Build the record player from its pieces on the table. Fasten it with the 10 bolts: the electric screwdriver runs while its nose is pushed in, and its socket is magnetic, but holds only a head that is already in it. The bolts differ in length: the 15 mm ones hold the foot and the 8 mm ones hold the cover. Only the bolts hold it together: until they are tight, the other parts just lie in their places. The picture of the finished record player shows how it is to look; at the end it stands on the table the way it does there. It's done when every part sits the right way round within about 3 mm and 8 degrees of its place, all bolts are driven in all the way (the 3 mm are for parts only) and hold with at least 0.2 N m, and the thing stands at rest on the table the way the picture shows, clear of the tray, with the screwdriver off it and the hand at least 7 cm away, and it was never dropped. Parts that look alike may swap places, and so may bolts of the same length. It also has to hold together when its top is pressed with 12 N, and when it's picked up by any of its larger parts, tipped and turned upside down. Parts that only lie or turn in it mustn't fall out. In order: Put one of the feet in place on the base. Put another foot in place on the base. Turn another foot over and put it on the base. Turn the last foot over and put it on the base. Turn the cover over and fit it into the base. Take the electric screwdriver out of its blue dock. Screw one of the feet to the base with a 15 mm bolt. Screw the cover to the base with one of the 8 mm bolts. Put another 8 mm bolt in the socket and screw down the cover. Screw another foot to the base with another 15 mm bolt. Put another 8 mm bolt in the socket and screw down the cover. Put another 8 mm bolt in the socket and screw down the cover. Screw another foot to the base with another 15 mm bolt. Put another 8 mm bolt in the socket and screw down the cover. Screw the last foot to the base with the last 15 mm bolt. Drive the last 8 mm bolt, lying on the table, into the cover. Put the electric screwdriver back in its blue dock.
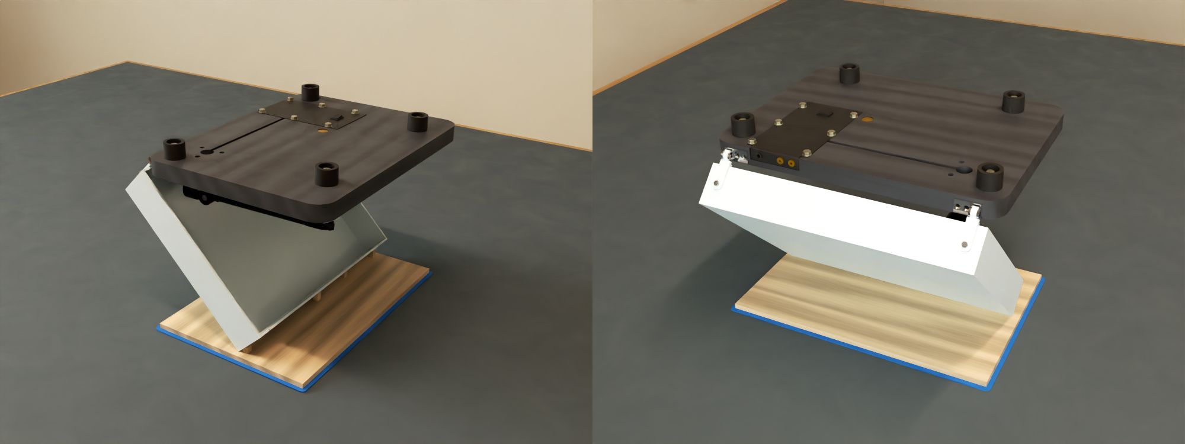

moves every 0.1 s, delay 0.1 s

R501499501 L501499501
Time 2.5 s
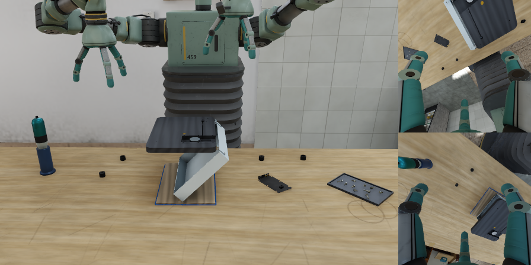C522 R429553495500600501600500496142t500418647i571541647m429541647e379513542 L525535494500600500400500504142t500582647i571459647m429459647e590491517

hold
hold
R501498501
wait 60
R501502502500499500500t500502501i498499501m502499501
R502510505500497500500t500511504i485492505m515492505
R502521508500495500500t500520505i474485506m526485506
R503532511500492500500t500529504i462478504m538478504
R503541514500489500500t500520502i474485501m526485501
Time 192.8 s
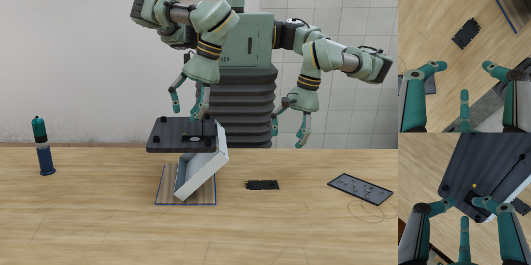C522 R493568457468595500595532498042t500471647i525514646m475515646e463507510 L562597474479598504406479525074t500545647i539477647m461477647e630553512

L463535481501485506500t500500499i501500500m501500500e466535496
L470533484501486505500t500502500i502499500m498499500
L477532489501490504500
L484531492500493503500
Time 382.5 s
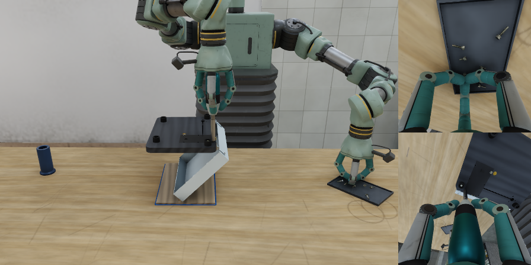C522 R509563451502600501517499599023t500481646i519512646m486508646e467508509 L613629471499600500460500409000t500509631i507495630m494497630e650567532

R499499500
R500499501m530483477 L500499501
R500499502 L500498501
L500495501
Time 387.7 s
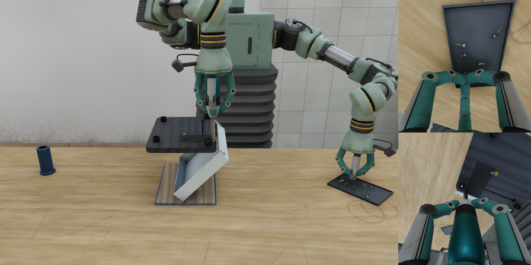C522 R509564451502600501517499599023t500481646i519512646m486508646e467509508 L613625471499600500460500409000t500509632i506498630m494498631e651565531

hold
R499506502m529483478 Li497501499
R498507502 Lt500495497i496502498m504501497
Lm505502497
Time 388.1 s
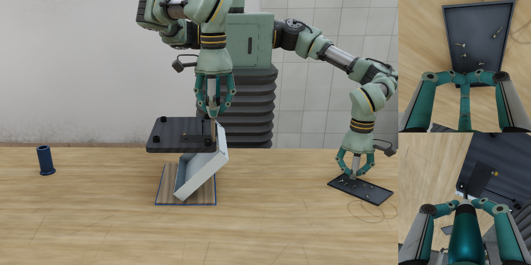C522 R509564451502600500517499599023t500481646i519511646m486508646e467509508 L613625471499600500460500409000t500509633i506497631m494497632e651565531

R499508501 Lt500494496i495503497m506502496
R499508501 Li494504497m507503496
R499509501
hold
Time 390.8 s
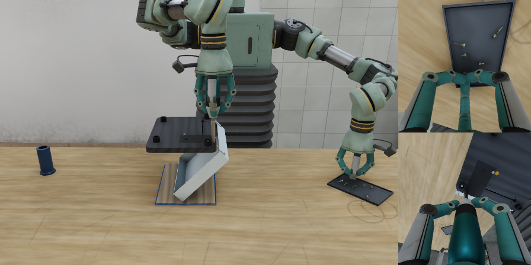C522 R509565451502600500517500599023t500481646i521511646m488509646e467510508 L613625471499600500460500409000t500509633i506497631m494497632e651565531

hold
hold
hold
hold
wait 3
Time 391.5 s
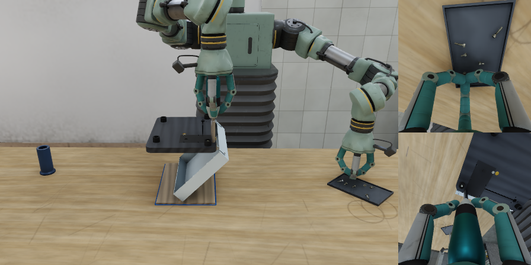C522 R509565451502600500517500599023t500481646i521511646m488509646e467510508 L613625471499600500460500409000t500509633i506497631m494497632e651565531

hold
hold
hold
hold
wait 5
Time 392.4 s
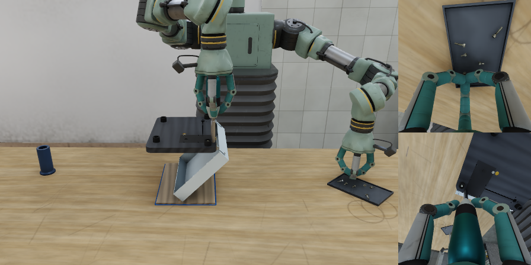C522 R509565451502600500517500599023t500481646i521511646m488509646e467510508 L613625471499600500460500409000t500509633i506497631m494497632e651565531

hold
hold
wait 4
R498509501 L498495500
R498504501 L497486500
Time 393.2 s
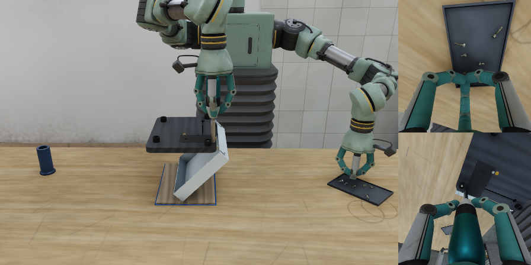C522 R509565451502600500517500599023t500481646i521511646m488509646e467510508 L613625471499600500460500409000t500509633i506497631m494497632e651565531

R498498501 L493479500499501501500
R498493501 L489477500497504503500
R498486502 L486480501495508505500
R499479502 L484483501492512508500
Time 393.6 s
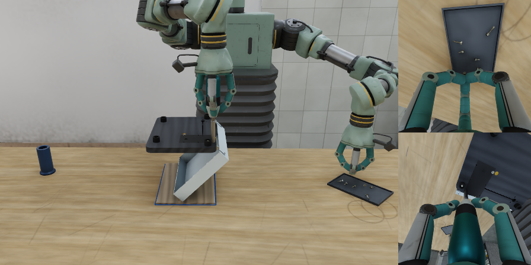C522 R509564451502600501516499599023t500481646i521511646m487509646e467509509 L610619471497600498457497410000t500509633i506497631m494497632e652562531

R503473504499501500500 L483487502489514509500
R510477507499503500500 L482489503487515510500
R517487511500505500500 L480491503487515510500
R520493510500507500500 L478491501486515510500
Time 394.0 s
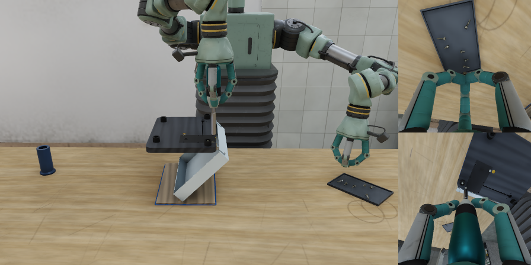C522 R511557451502600500518499598023t500481646i521511646m487509646e470505510 L604615471486598487444481419000t500509633i506497631m494497632e655564536

R520495510500507500500 L477492500486516509500e503515513
R521497510500508500500 L476491501485515509500
R523498512500508500500 L476491501484515508500
R525500513500509500500 L476491501484514508500
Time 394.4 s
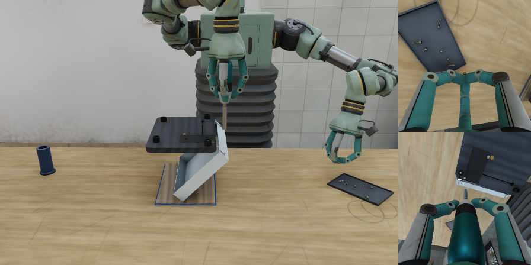C522 R519556454502600500527499596023t500481646i521511646m487509646e473504509 L596612470472592474434462435000t500509633i506497631m494497632e657569541

R526500513500509500500 L477492501483514507500
R526500513500509500500 L477492501483514507500
R526500512500509500500 L477492501482514506500
R526500512500509499500 L477492501482513506500
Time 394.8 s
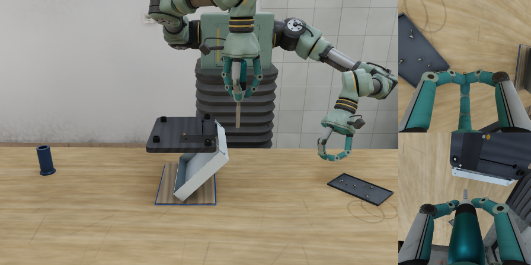C522 R529557459502600500539499592023t500481646i521511646m487509646e478504509 L587609470458582461428444459000t500509633i506497631m494497632e658573545

R526500512500509499500m530482475 L477492501481512505500
R525501512500509499500i467481476 L477492501481512505500
R524501512500509500500 L476492501480512504500
R522501512500509500500 L476492501480511504500
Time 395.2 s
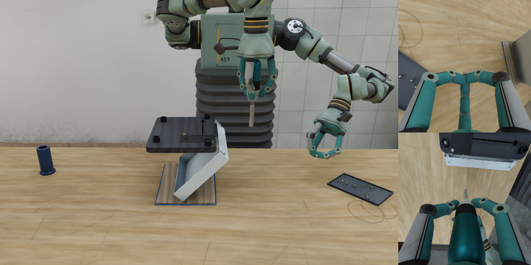C522 R538557462503600500549499587023t500481646i521511646m487509646e483505509 L579606469447569451427433484000t500509633i506497631m494497632e658578549

R521501512500508500500 L476492501479510504500
R519502511500508500500e515509498 L476492501479509504500
R518503509500507500500 L476492501479509503500
R514504507500506500500 L476492501479508503500
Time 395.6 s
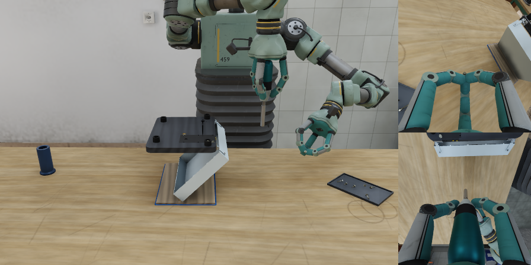C522 R545558465502600500556499583023t500481646i521511646m487509646e488507508 L572604469439555443430429507000t500508633i506497631m494497632e656583553

R511504506499505500500 L476493501478508502500
R510505506500505499500 L476493501478507502500
R509505506500504499500 L476493500478506502500
R507506505 L475493500478505502500
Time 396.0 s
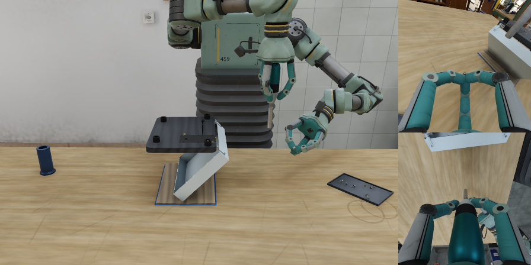C522 R550561467502600500561499579023t500481646i521511646m487509646e490509508 L564601469432538437433433531000t500508633i506497631m494497632e652590556

R505507504 L476493500477505502500
R504507504500501500500 L476492500477504502500
R503507503m530483475 L477493501478503501500
R502507503 L477493501479502501500e478522504
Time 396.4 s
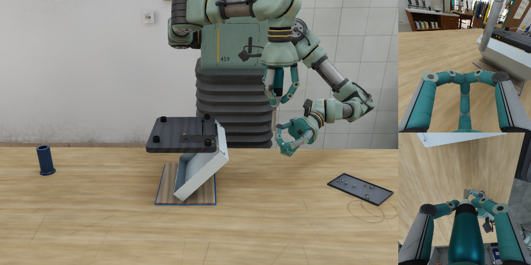C522 R552564467503600500563498578023t500481646i521511646m487509646e491511507 L556599468428519433437442552000t500508633i506497631m494497632e646597558

R500507502 L482494501483501501500
R499507502499501500500 L489495501
R499505501 L495497501
L498498501499500500500
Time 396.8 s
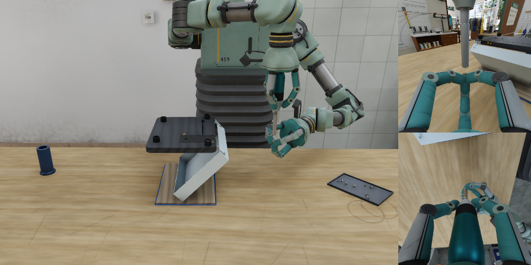C522 R552567468503600499563499577023t500481646i521511646m487509646e491513507 L551597468427506432438452562000t500508633i506497631m494497632e641602559

hold
R499498502
hold
Ri467480476
hold
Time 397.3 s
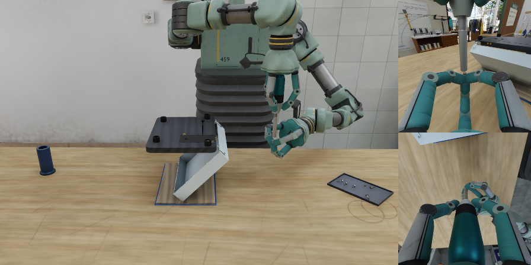C522 R553568468503600499564499577023t500481646i521511646m487509646e491513507 L550597468427506432438452562000t500508633i506497631m494497632e641602559

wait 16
Ri467481476m530482475
hold
hold
R499498502500497500500i467481477
R498499501501491500500
R498499501501485500500
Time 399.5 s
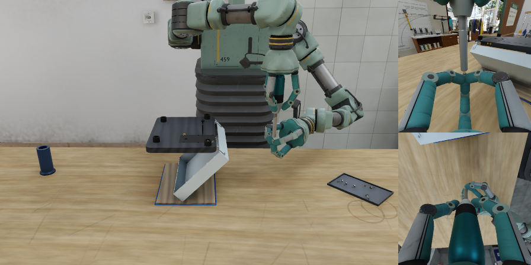C522 R553568468503600500561499579023t500481646i521510646m487509646e491513507 L550597468427506432438452562000t500508633i506497631m494497632e641602559

R498499501501482499500
R498499501500481499500
R497499501500481499500
R497500501500481499500 L499498502
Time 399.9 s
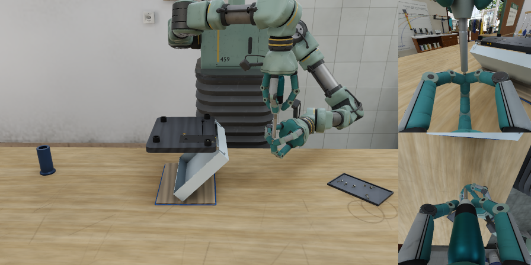C522 R552568467503600501542498591023t500481646i521510646m487509646e491513507 L550597468427506432438452562000t500508633i506497631m494497632e641602559

R498499501501482499500
R498500501501484500500
R499500501501485500500
R499501501500485500500
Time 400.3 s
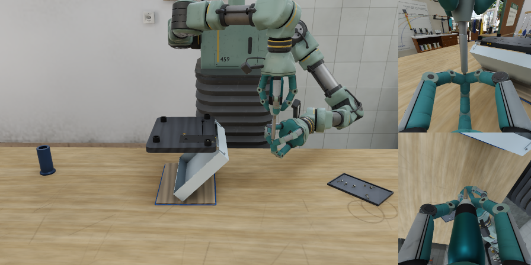C522 R552569467503600503523496597023t500481646i521510646m487509646e492513507 L550597468427506432438452562000t500508633i506497631m494497632e641602559

R499500502500484499500
R498500502500497500500
R498499502499521500500
R498499502499543501500
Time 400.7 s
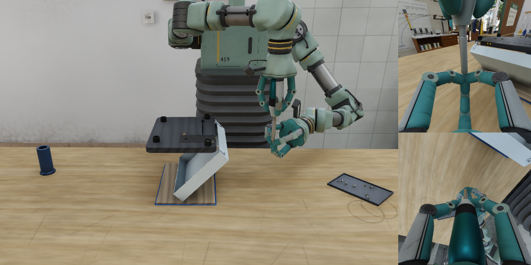C522 R552570467503600503518496598023t500481646i521510646m487509646e492513507 L550597468427506432438452562000t500508633i506497631m494497632e641602559

R499498502498555502500
R499498503499558502500
R499499502499558502500
R499499502500553501500
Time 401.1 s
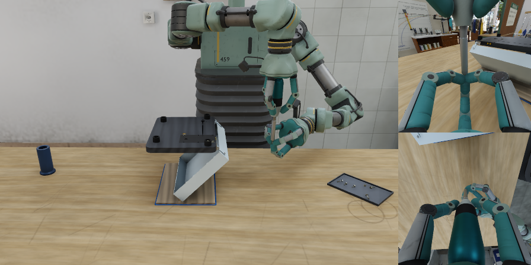C522 R552570467502600499575499566023t500481646i521510646m487509646e491514507 L550597468427506432438452562000t500508633i506497631m494497632e641602559

R499499500500544500500
R499498500501535500500
R498498500501530500500
R498498501501528500500
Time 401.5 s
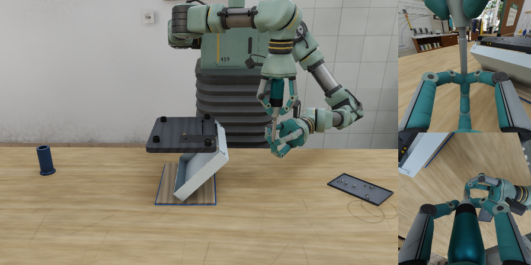C522 R552570466501600499597499524023t500481646i521511646m487509646e492515506 L550597468427506432438452562000t500507632i506497631m494497632e641602559

R497499501501527500500 L499498501
R497498500501527501500 L499499501
R497498500501526501500
R497499500502524500500
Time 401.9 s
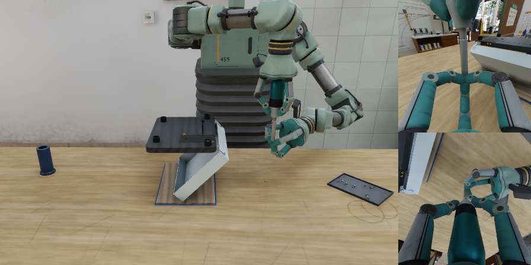C522 R551570466500600500600500492023t500481646i521511646m487509646e493516506 L550597468427506432438452562000t500507632i506497631m494497632e641602559

R497499500502519499500
R496498500502508498500
R497498500501493497500
R497498500501481496500
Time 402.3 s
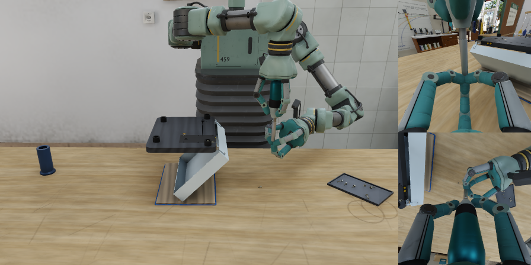C522 R550571465502600502598499479023t500481646i521511646m487509646e492517506 L550597468427506432438452562000t500507632i506497631m494497632e641602559

R497498500500475496500
R497498501500469496500e497504499
R498498502499461495500
R499497503498454495500
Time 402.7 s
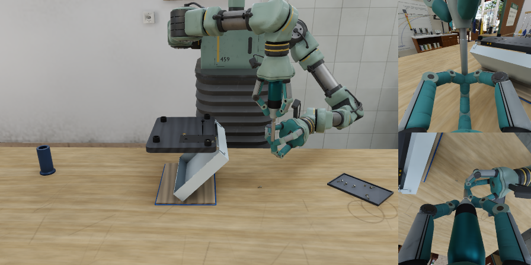C522 R550571465506600504599494514023t500481646i521511646m487509646e490518506 L550597468427506432438452562000t500507632i506497631m494497632e641601559

R499497502498450495500
R499498502500510501500
R499498501
hold
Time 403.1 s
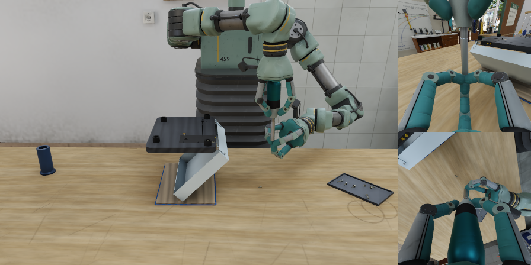C522 R550571465507600504595492530023t500481646i521511646m487509646e489518506 L550597468427506432438452562000t500507632i506497631m494497632e641601559

hold
hold
hold
R498498502500498500500
R498498501500491499500
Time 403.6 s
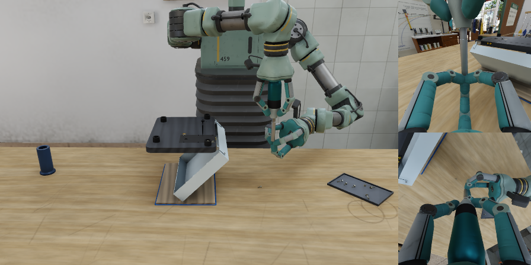C522 R550571465506600504598493519023t500481646i521511646m487509646e489518506 L550597468427506432438452562000t500507632i506497631m494497632e641601559

R499497501500481498500
R499497501499467496500
R499497501498457495500
R499498501498450495500
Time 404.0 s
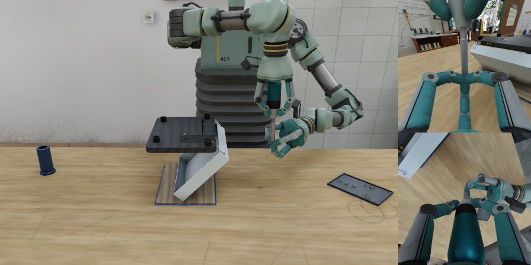C522 R550571465508600505589491544023t500481646i521511646m487509646e489517506 L550597468427506432438452562000t500507632i506497631m494497632e641601559

R499497501498449495500
R499497501497448495500
R498498501497448494500
R498499501497448494500
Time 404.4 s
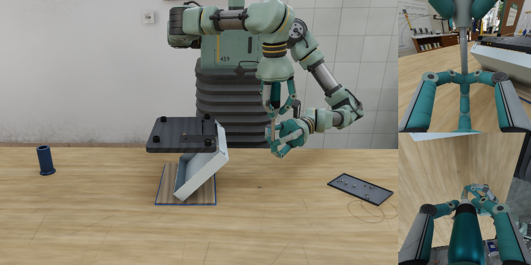C522 R550571465510599508547488587023t500481646i521511646m487509646e490516506 L550597468427506432438452562000t500507632i506497631m494497632e641601559

R498499502498448494500
R499499502498448495500
R499499502498449495500
R500499502498454495500
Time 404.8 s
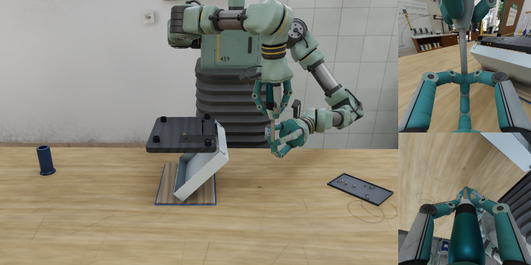C522 R550571466511599512487489599023t500481646i521511646m487509646e492515506 L550597468427506432438452562000t500507632i506497631m494497632e641601559

R500498502498462496500
R499497502498476497500
R498494502
R498491502
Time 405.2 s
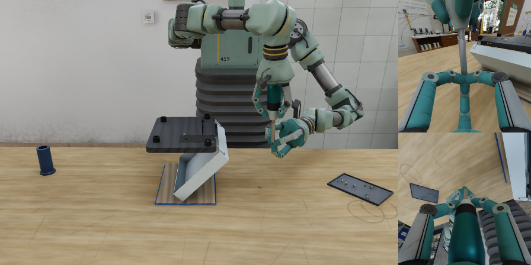C522 R550571466509599514448493585023t500481646i521511646m488509646e493515507 L551597468427506432438452562000t500507632i506497631m494497632e641601559

R498487502
R499486502500500500500
R500487502
R499491502
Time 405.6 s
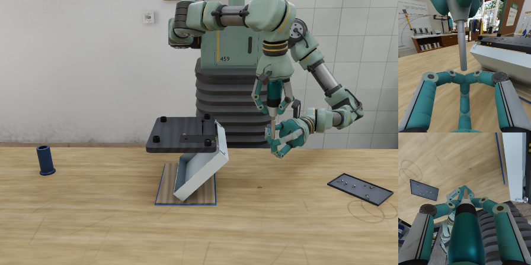C522 R550567466509599514447493584023t500481646i521511646m488509646e494512507 L550597468427506432438452562000t500507632i506497631m494497632e641601559

hold
R498497502
hold
hold
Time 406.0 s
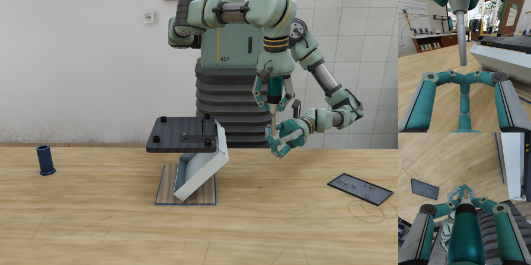C522 R550566466509599514447493584023t500481646i521511646m488509646e494512507 L550597468427506432438452562000t500507632i506497631m494497632e641601559

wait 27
R495492502 L505500505
R490485501500501500500 L512503510t500496497i494503496m506503496e511496510
R477481497499504501500 L522505511503501495500t500495497
R463483494498508502500 L527506508506502489500t500496497
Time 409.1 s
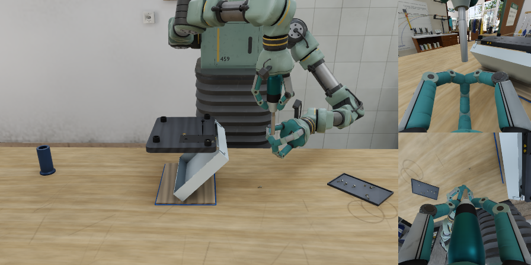C522 R548564465509599514447493585023t500481646i521511646m488509646e492510508 L553598469427506432438452562000t500507632i506497631m494497632e644600562

R454488492498510503500 L531505502510503484500t500495497
R454491492498509502500 L532505499512504481500t500496497
R458493493498508502500e471500500 L534504496512504480500t500495497
R460492493498508502500 L535504496512504480500i494504496
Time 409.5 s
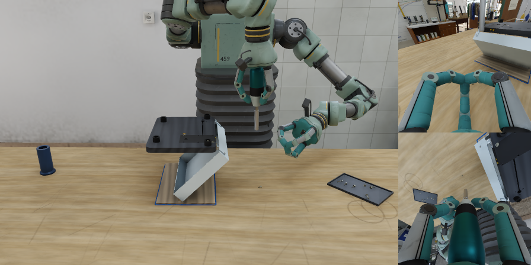C522 R534560462508599511457494590023t500481646i521511646m488509646e480507508 L563601470428527436432457559000t500507632i506497632m494497632e657584557

R461492494498508502500 L535504496512504480500t500496498i495503497m505502497
R461492494498508502500 L534504496513504480500t500500499i499501499m501500499
R461491493498508502500m529481474 L534503496513504480500t500503500i503498501m498498500
R461492493498508502500 L533503496513504480500
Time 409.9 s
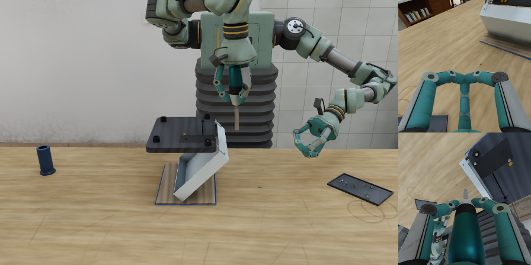C522 R521558459507599508466495594023t500481646i521511646m488509646e470506509 L576604468434552445425466557000t500508633i506497632m493496632e664568551

R461492493499508502500 L533504495513504480500t500503500i503498501m498498500
R461493493499508502500 L533505495512504480500m498499500
R462493493498508502500 L533505495512504480500
R464493494498507502500 L533505495512504480500t500501500i501499500m498499500
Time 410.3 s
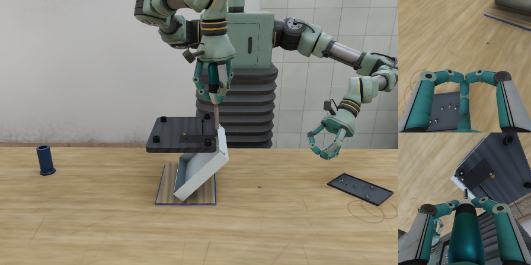C522 R506556455505600506476496597023t500481646i521511646m487509646e463505511 L590607466449576459421477556006t500511633i509495633m491495632e664559546

R467495496498507502500 L533504495513504480500
R472497497498506502500 L533504495513504480500t500501500i501499500
R477499497498506502500 L533504495513504480500
R480500497499505502500 L532505495512504480500t500501500i501500500
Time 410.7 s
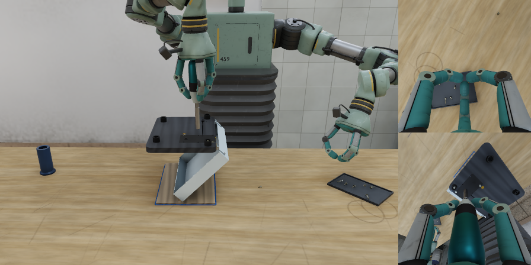C522 R497555453503600503483497599023t500481646i521511646m487509646e458504512 L601609465464589472419486557008t500512633i510494633m489494632e662553539

R483501498499504501500 L532506495512503479500i501500500
R486502499 L531506495512503480500t500501500m499499501
R490504500 L529507496512503480500i501499500
R492506500500501500500 L526507496512504480500t500501500m499499500
